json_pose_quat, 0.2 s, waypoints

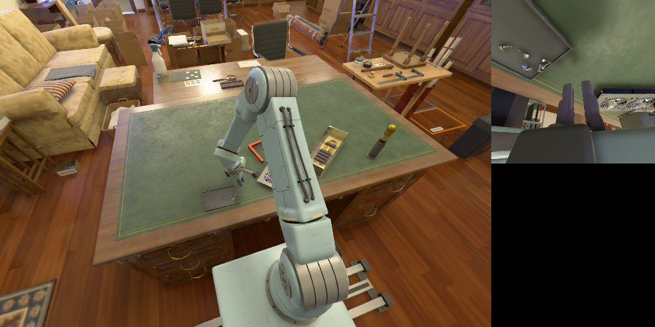R 491 30 809, -13 -22 -97, 87 -49 -1, 12. Base. Camera 13 161 1523, 62 -20 -76, -30 -95 0
{"arm": {"position": [0.491, 0.030, 0.809], "rotation": [0.060, 0.857, 0.499, -0.113], "gripper": 0.012}, "base": [0.000, 0.000, 0.000]}

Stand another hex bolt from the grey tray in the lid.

{"arm": {"position": [0.488, 0.081, 0.803], "rotation": [0.109, 0.864, 0.439, -0.220]}}
